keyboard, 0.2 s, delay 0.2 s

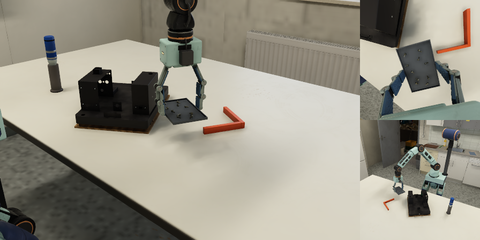R 1 405 963, 0 100 0, 93 0 36, 96. Base. Camera 514, 0 42 91, 100 0 0

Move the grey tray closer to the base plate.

> d6 f6 s21 x12
